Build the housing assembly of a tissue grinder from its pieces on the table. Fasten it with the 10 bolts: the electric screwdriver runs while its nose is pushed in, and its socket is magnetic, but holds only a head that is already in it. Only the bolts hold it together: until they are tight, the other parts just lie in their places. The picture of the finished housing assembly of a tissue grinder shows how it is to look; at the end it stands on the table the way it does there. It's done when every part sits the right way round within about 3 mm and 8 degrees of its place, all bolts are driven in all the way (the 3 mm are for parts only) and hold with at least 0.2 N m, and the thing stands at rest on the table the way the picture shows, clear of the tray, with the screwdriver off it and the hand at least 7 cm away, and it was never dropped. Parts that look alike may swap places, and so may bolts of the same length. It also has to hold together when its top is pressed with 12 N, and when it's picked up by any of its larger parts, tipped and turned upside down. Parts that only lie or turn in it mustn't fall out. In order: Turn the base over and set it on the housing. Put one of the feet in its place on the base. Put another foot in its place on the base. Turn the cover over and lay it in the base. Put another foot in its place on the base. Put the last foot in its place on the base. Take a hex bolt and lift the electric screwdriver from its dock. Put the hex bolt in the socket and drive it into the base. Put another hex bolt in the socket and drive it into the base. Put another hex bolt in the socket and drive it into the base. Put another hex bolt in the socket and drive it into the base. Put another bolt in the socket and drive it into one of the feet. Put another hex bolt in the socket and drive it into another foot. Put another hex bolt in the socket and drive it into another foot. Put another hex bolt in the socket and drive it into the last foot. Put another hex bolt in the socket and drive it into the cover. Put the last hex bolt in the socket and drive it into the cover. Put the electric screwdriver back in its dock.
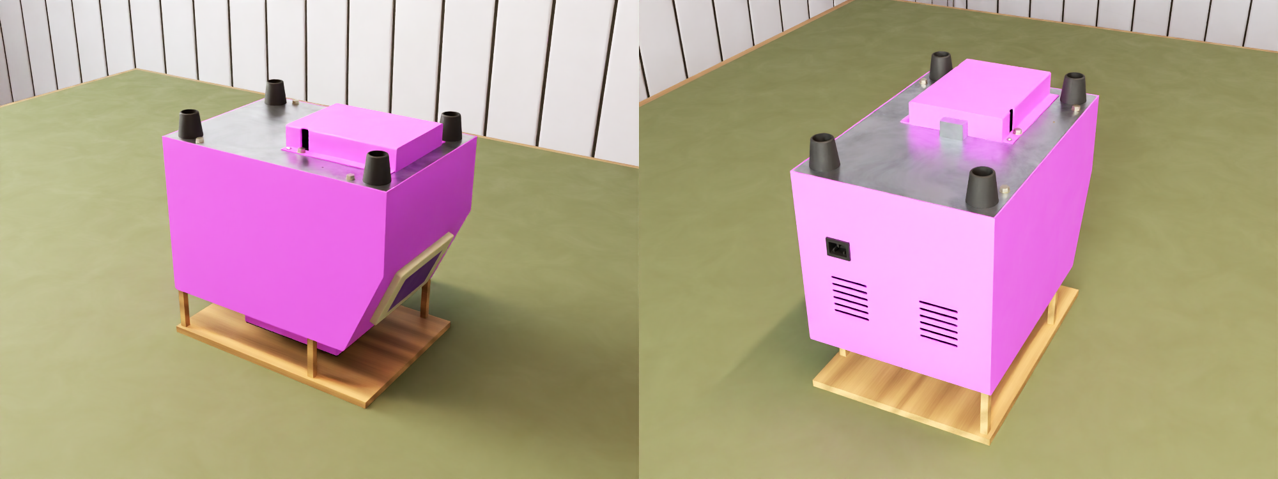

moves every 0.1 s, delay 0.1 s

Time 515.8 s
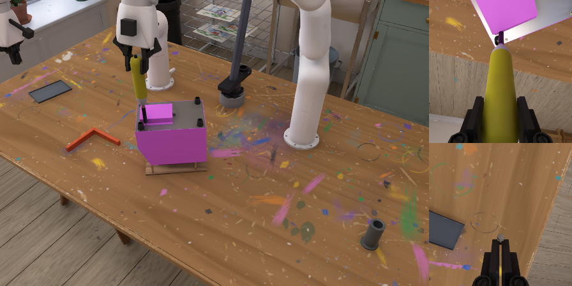C542 R332668545511598483467488407001e418594607 L447634478490597478595502469033e555594517

R544500479497505490500
R550505483498505490500
R552507489498504491500
R554511494498505491500e543497483
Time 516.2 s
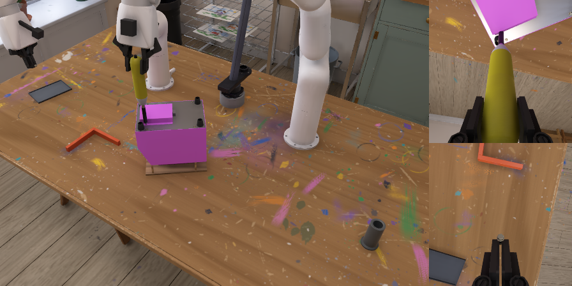C542 R352667535524595478458490410001e431591602 L447634478490597478595502469033e555594517

R552511496498505491500
R552511495498504490500
R552511493498504490500e536504487
R551510491499504490500
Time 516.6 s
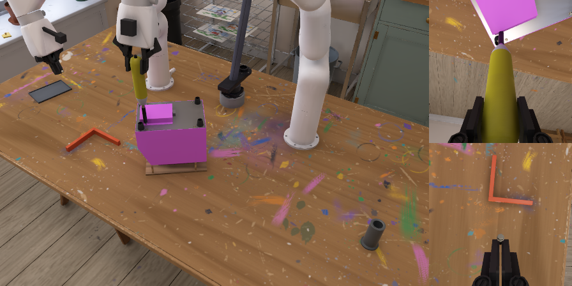C542 R374671533535590474451494413001e448592595 L447634478490597478595502469033e555594517

R548508489499504491500
R546506486499504493500 L500499500
R540503485499503495500e527507497
R531502487500501496500
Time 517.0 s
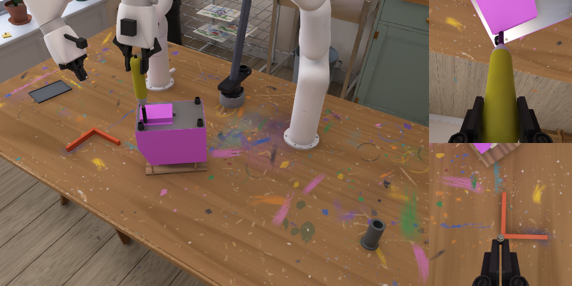C542 R392674528542586471446498416001e458594594 L447634478490597478595502469033e555594517

R521500491500501497500
R514499494
R506498498
hold
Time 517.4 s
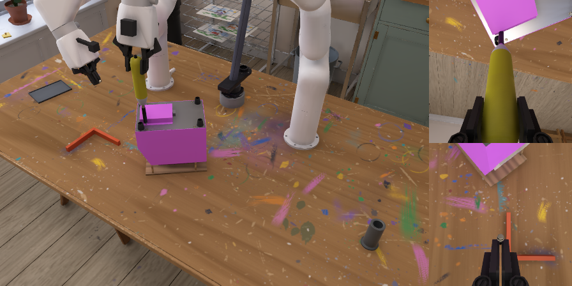C542 R402674524545584470445500417001e464596594 L447634478490597478595502469033e555594517

hold
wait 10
L500499500
L500500500
L500502500
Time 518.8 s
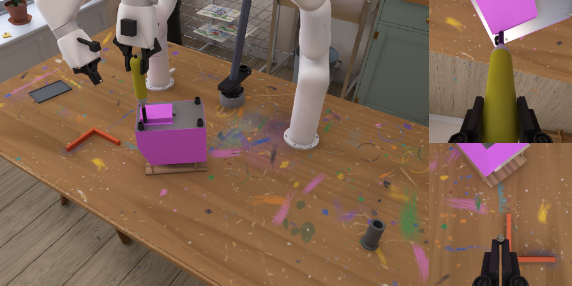C542 R403674524545584470445500417001e464596594 L447634478490597478595502469033e555594517

L500504501
L501505501
L500506501
L500508500
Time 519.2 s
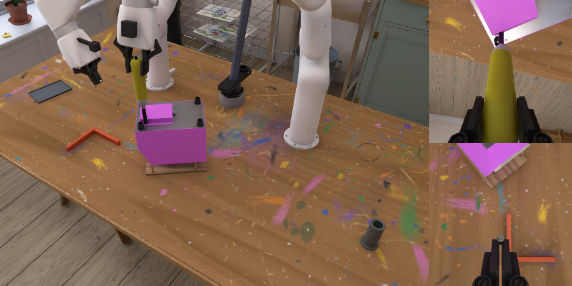C542 R403674524545584470445500417001e464596594 L447635478490597477595502469033e555594517

L500508499
hold
L500507500
L500507500
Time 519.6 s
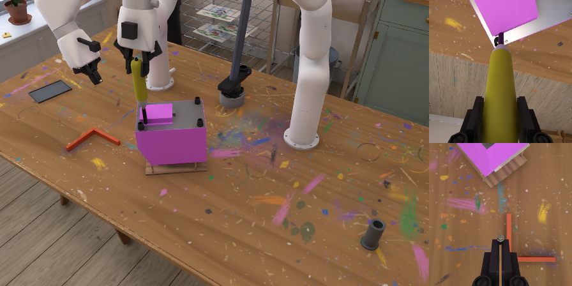C542 R403674524545584470445500417001e464596594 L447636478490597478595503468033e556594517

L500508500
L500508500
L499508500
hold
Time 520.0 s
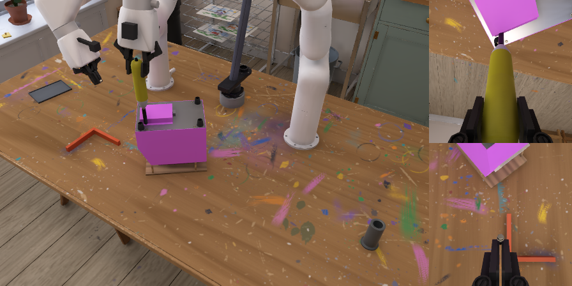C542 R403674524545584470445500417001e464596594 L447636478490597478595503468033e556593517

hold
L500508500
hold
hold
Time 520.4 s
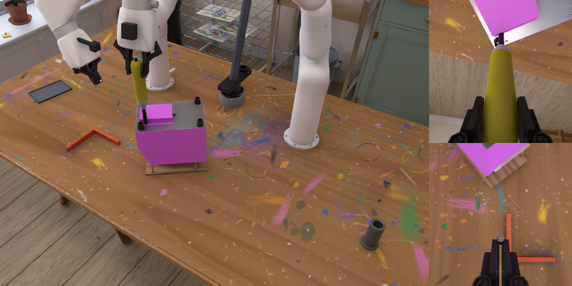C542 R403674524545584470445500417001e464596594 L447637478490597478595502469033e556594517

L500508500
hold
L500509500
hold
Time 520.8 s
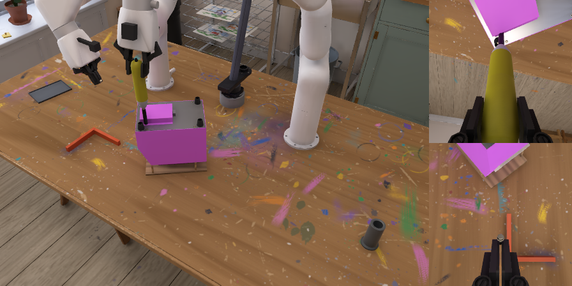C542 R403674524545584470445500417001e464596594 L447637478490597478595502468033e556594517

hold
L500509499
hold
hold
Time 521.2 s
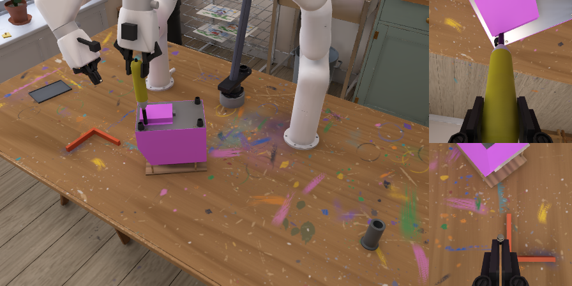C542 R403674524545584470445500417001e464596594 L447637478490597478595502468033e556594517

hold
L500508500
hold
L500509501
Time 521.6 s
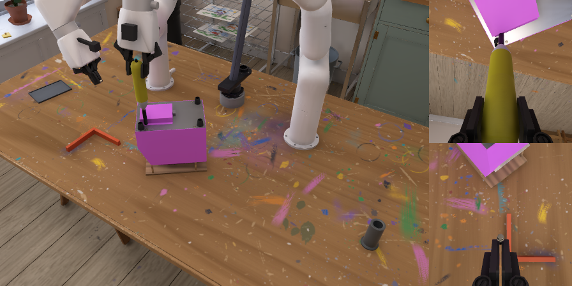C542 R403674524545584470445500417001e464596594 L447637478490597478595503468033e556594517

hold
L501509500
hold
hold
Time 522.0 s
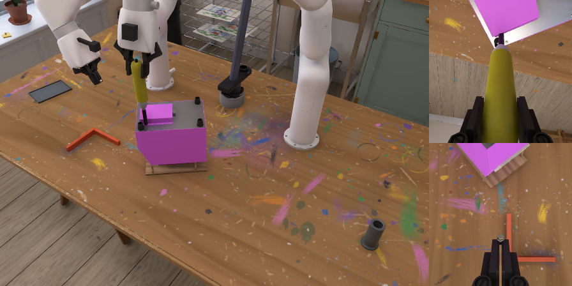C542 R403674524545584470445500417001e464596594 L447637478490597478595503468033e556593517

L500509500
hold
hold
hold
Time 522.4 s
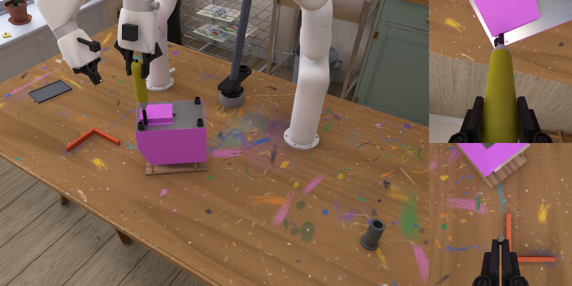C542 R403674524545584470445500417001e464596594 L447637478490597478595503468033e556593517

hold
hold
hold
hold
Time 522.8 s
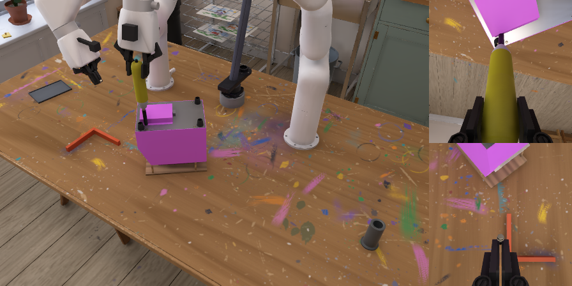C542 R403674524545584470445500417001e464596594 L447637478490597478595503469033e556593517

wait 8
L500507500
L500505499
L500501499
L501496500
L501490500
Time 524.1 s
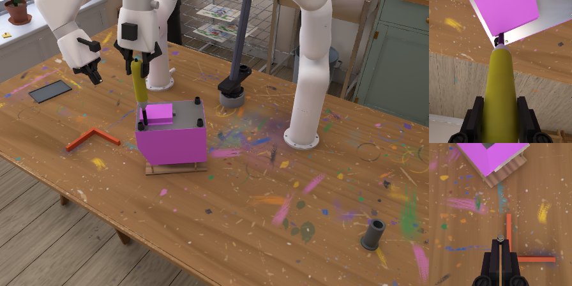C542 R403674524545584470445500417001e464596594 L447637478490597478595503468033e556593517

L501483500500500500500
L500473501501501502500
L499473504502501505500
L498476510504502509500
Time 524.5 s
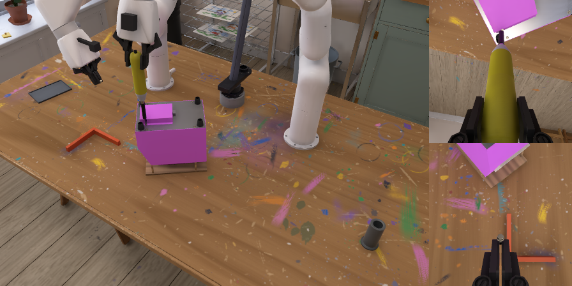C542 R403674524545584470445500417001e464596594 L447630478488597478595505468033e556594517

L496477516507504513500
L493484522509505518500
L490494529510506522500
L488502533511507524500
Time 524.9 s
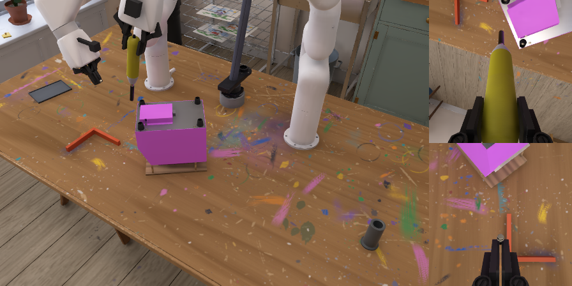C542 R403674524545584470445500417001e464596594 L445623485467594489590527464033e564592515

L486508533511507524500
L485515529510506520500e525500491
L486515524508505516500
L490511515505503511500
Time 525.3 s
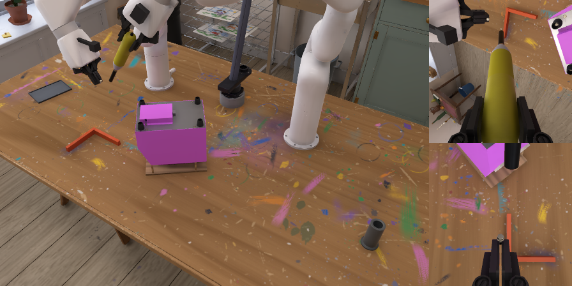C542 R403674524545584470445500417001e464596594 L439626498440580505573557463033e579590513

L493508509503501507500
L496504505
L499501501501500501500
hold
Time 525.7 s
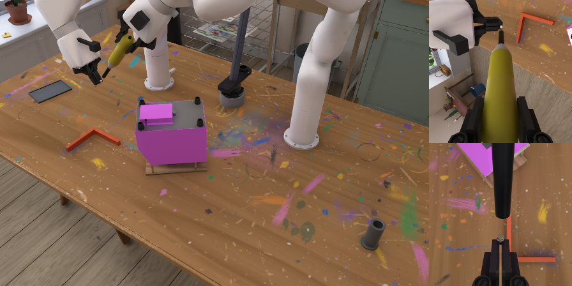C542 R403674524545584470445500417001e464596594 L436630502434575509568564464033e580590512

hold
L500499500
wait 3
L500499500501500501500
hold
hold
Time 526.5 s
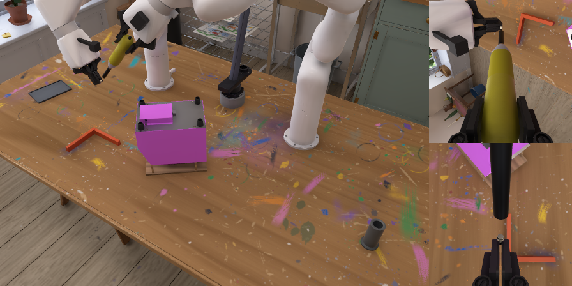C542 R403674524545584470445500417001e464596594 L436630501434575510568565464033e580590512

hold
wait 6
R501499499
R501498499
R503495498
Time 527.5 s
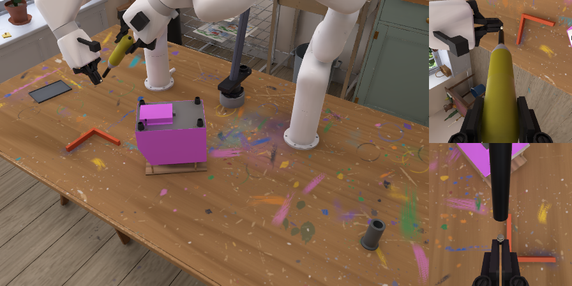C542 R403673524545584470445500417001e465596594 L436630501434574510568565464033e580590512

R505493497
R506492496e506503498
R505492496
R504493496
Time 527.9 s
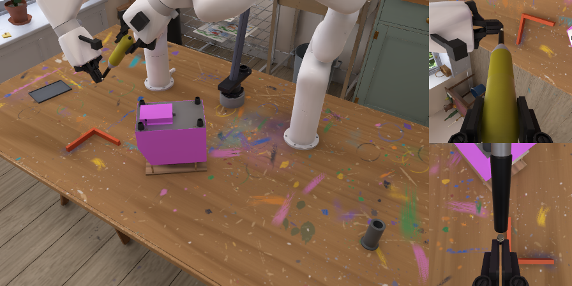C542 R405671523545584470445500417001e466596594 L436630501434574510568565464033e580590512

R503493497
R502494498
R502495499
R502497499
